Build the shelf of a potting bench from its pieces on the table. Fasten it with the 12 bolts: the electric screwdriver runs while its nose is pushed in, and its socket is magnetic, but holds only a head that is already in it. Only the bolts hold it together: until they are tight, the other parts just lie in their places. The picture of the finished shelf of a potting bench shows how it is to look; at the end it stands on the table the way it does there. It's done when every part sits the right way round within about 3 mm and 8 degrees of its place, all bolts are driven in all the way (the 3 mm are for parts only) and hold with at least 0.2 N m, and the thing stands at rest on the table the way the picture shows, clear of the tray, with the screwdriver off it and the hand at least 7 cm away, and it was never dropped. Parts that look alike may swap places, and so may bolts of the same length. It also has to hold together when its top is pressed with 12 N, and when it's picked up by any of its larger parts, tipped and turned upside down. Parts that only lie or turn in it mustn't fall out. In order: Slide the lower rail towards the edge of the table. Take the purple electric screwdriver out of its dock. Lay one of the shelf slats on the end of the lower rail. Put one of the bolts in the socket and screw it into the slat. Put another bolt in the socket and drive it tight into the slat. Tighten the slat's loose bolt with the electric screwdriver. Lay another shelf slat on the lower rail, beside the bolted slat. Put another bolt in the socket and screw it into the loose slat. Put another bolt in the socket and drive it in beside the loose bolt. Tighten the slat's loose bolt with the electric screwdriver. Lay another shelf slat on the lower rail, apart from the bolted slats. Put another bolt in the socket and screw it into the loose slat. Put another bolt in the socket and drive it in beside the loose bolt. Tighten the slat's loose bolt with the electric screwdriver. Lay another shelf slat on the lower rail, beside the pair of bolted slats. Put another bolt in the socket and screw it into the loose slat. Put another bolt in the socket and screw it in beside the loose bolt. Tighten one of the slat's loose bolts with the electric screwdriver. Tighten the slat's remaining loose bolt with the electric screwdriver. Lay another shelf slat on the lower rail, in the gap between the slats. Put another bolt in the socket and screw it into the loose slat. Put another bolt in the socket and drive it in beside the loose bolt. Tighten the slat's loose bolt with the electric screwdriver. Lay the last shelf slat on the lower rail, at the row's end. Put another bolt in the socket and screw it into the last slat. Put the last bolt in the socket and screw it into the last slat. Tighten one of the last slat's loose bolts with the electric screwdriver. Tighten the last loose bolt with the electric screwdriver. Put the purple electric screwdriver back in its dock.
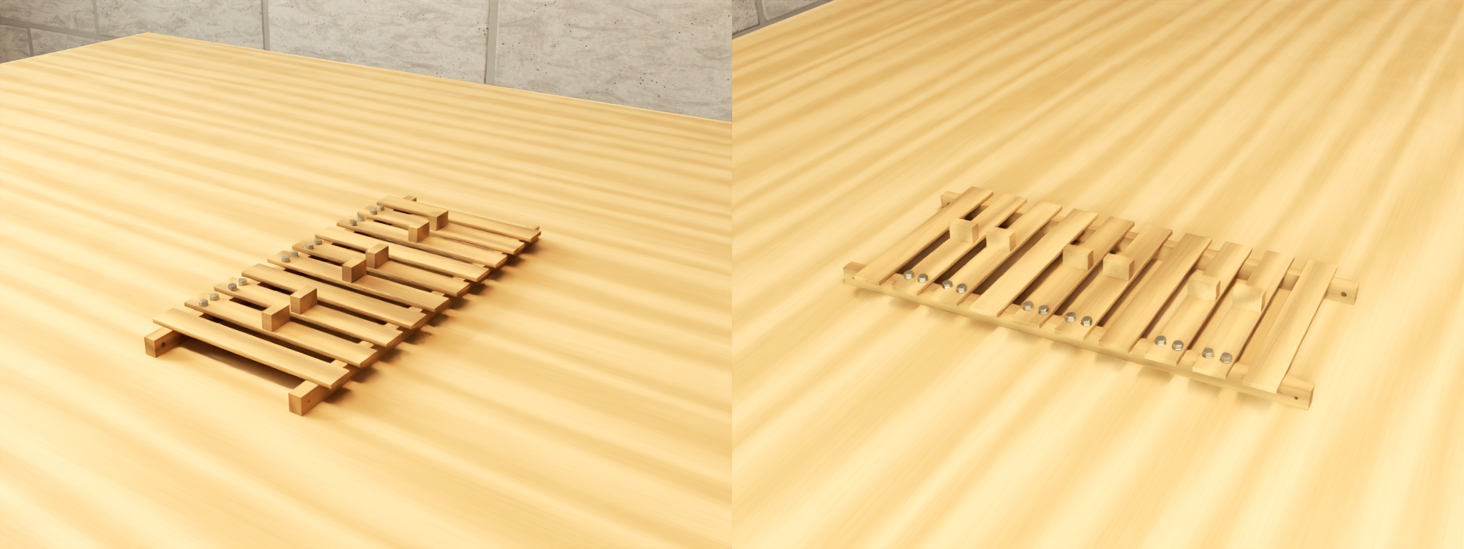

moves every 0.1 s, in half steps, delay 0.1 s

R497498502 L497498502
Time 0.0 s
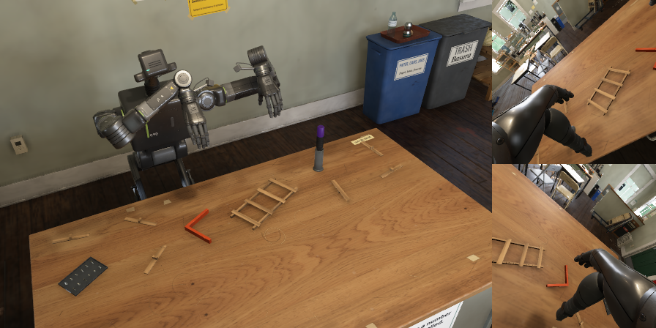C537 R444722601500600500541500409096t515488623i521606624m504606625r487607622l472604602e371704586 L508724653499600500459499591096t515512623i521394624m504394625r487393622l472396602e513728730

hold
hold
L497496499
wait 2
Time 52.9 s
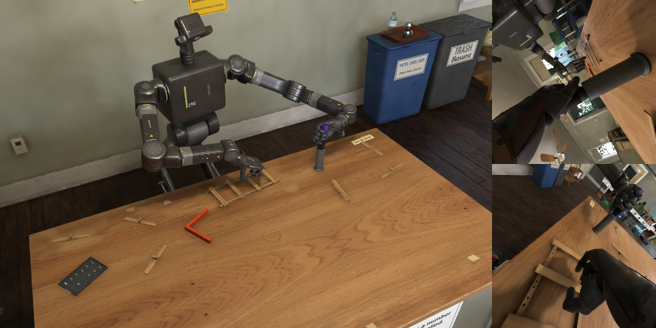C537 R490796628499600501589500546020t517522607i517571608m506543574r490540566l479539559e397736592 L574767644490519402599506490000t564404579i523427602m505439596r488443591l469432590e546747736

L494498501505500497500i499504497m500502497l500504498
L494498501i500505497m500503497r500502497l501504498
L494498501503502498500i500505496m500503496r500502497l501504498
L494498501503502498500i500505496r500502497
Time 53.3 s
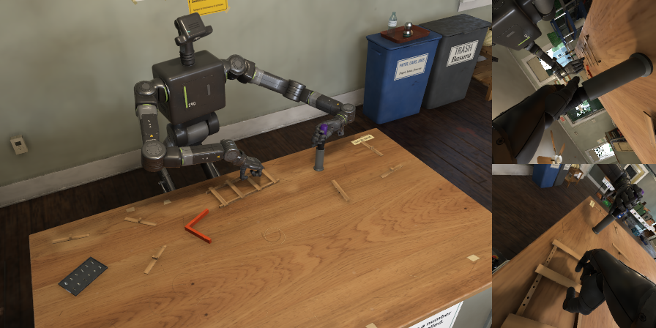C537 R490796628499600501589500546020t517522607i517571608m506543574r490540566l479539559e397736592 L572767644490521403599504491000t564404579i523432599m505441595r488444590l469437586e546747737

L494498501505502497500m500502496r500502497l500503498
L496496500505500497500m500502497
L497496502505500497500r500502497
L497494502i500503497m501502497
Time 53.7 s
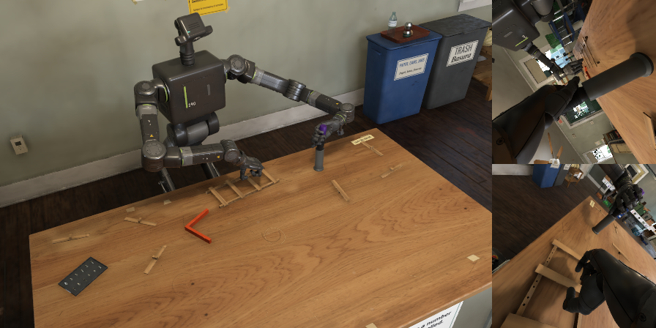C537 R490797628499600501589500546020t517522607i517571608m506543574r490540566l479539559e397736592 L571768643490523403600502491000t564404579i522434598m504443594r488447589l469440585e546746737

L497494502
Lm500502497r500502497
L497496502502500499500i500503498
Lm500502497
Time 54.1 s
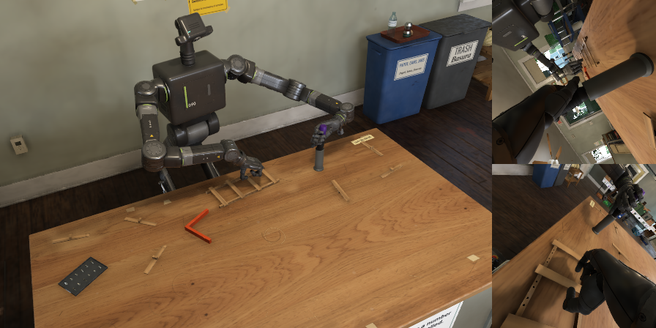C537 R490797628499600501589500546020t517522607i517571608m506543574r490540566l479539559e397736592 L571767643490524403600501490000t564404579i523435597m505445593r488449587l469440584e546746738

L496494500503500498500m500502497r500501498
L493494500505502497500i500503497r500501498
L493492500505502497500m500502497r500501498l500501499
L491492501505500497500m500502497r500501498
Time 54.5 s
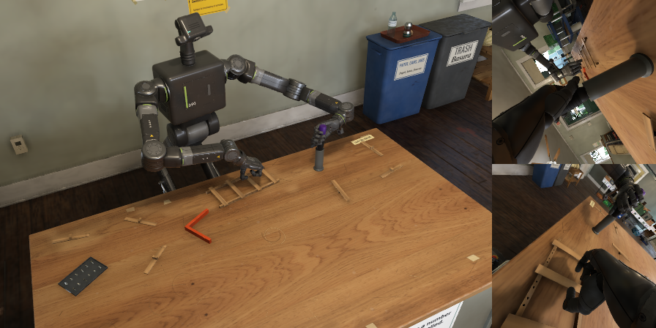C537 R490796628499600501589500546020t517522607i517571608m506543574r490540566l479539559e397736592 L571768642490526404599500490000t564404579i523438597m505447592r488451586l469441584e546746738

L491492501505500497500i499503498m500502497r500501498
L490492499507500496500m500502497r500501498
L490490499507502496500i500503498m500502497r500501498l501501499
L490490499505500497500i500503497m500502497r500501497
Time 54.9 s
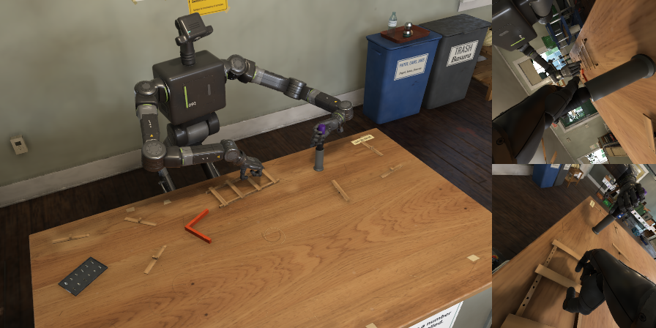C537 R490797628499600501589500546020t517522607i517571608m506543574r490540566l479539559e397736592 L570767642491529405599498490000t564404579i522440596m505449591r488453585l469441583e547745739

L490492499505500497500m500502497r500501497
L490492499505500497500i500503497m500502496r500501497l500501499
L490492499505500497500r500501498
L490492499505500497500m500502496r500501498l500501499
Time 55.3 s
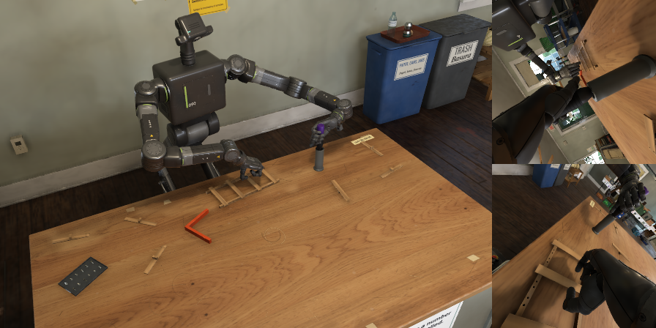C537 R490797628499600501589500546020t517522607i517571608m506543574r490540566l479539559e397736592 L568766642491532406599496489000t564404579i522443595m505451590r489455583l470442582e547744740

L495486499505500497500i500502497r500501498
L497472499r500501497l500501499
L498454501i500502497m500501496
L498442504i500502497m500501496r500501497l500501499
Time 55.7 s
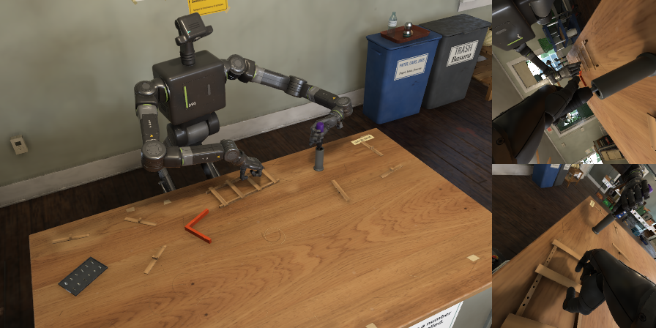C537 R490797628499600501589500546020t517522607i517571608m506543574r490540566l479539559e397736592 L568763641491534406599494489000t564404579i522444595m505453589r489457582l470443581e548743740

L498434504m500501496
L497434502i500502497m500501496r500501497l500501499
L497434502i500502497m500501496
L496436500m500501496r500501497
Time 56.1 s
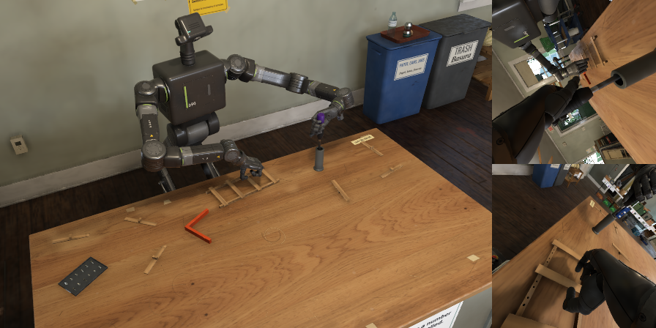C537 R490796628499600501589500546020t517522607i517571608m506543574r490540566l479539559e397736592 L568752641492534406599494489000t564404579i522445594m505454588r489458581l470444581e549739741

L495434503i500502497m500501496l500501499
L498436504i500502497m500501496r500501497
L498440504m500501496
L498450501i500502497m500501496r500501497
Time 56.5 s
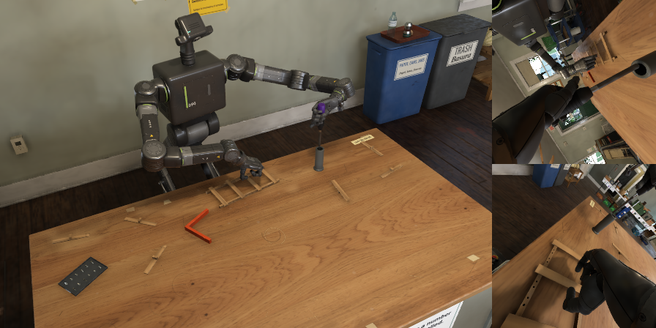C537 R490796628499600501589500546020t517522607i517571608m506543574r490540566l479539559e397736592 L568740642491534406599495489000t564403579i522446594m505455587r489459580l470445580e551735741

L499466498m500501496l500501499
Li499502497m500501496r500501497
L497494499m500501496
Li499502497m500501496r500501497
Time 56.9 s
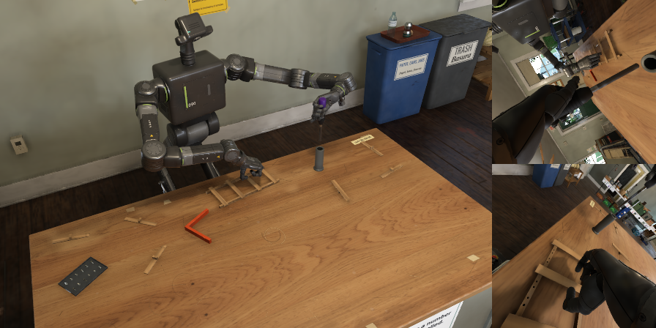C537 R490797628499600501589500546020t517522607i517571608m506543574r490540566l479539559e397736592 L568735641491534406599495489000t564403579i522448593m505457586r489461579l470446580e551732739

Li500502497m500501496
Lm500501496l501501499
L497496502i500502497r500501497
Lm500501496
